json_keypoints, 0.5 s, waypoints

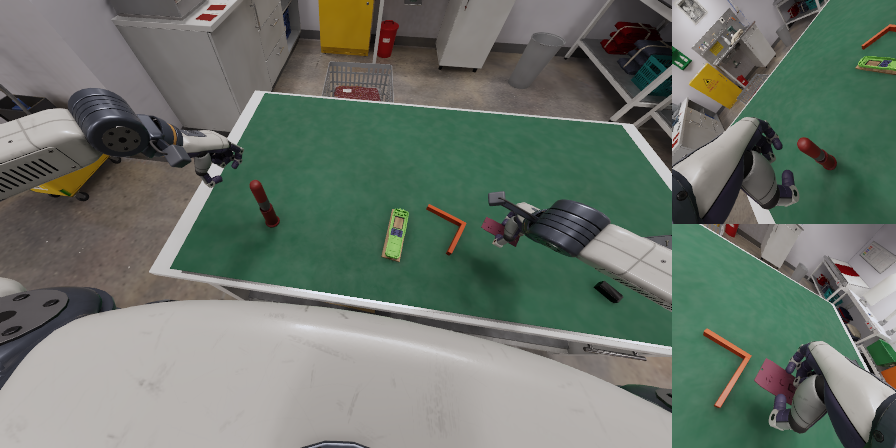R 443 -364 148, 1 1 -100, 87 -49 1, 20, tips 17 22 107, 17 71 108, 6 44 69, -10 41 61, -21 40 55. L 441 319 251, 0 -1 -100, -91 42 0, 20, tips 17 -22 107, 17 -71 108, 6 -43 74, -10 -40 66, -21 -39 60. Base. Head 9 60. Camera 116 10 655, 49 8 -87, 15 -99 0
{"right": {"points": [442.0, -364.9, 267.6, 425.6, -354.5, 147.5, 460.9, -374.1, 147.7], "thumb": [16.6, 22.4, 106.7], "index": [16.7, 71.5, 107.7], "middle": [6.4, 44.0, 68.9], "ring": [-9.9, 41.2, 61.0], "little": [-21.1, 40.4, 55.3]}, "left": {"points": [441.6, 319.6, 370.6, 423.2, 327.2, 250.6, 459.4, 310.5, 250.7], "thumb": [16.8, -22.4, 106.5], "index": [16.7, -71.3, 107.5], "middle": [6.2, -43.3, 74.0], "ring": [-10.2, -40.2, 65.8], "little": [-21.5, -39.1, 59.6]}, "base": [0.0, 0.0, 0.000], "head": [0.151, 1.047]}

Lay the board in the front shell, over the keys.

{"right": {"points": [450.3, -335.8, 266.8, 432.1, -329.4, 146.8, 469.7, -339.0, 146.8], "thumb": [16.6, 23.4, 105.7], "index": [16.8, 70.4, 107.2], "middle": [6.4, 44.0, 70.2], "ring": [-9.9, 41.2, 62.7], "little": [-21.1, 39.4, 56.2]}, "left": {"points": [441.7, 319.6, 371.0, 423.2, 327.3, 251.0, 459.7, 310.5, 251.0], "thumb": [16.1, -22.0, 106.6], "index": [16.5, -71.3, 107.4], "middle": [6.2, -43.3, 74.1], "ring": [-10.2, -40.3, 65.9], "little": [-21.5, -39.4, 59.1]}, "head": [0.148, 1.046]}
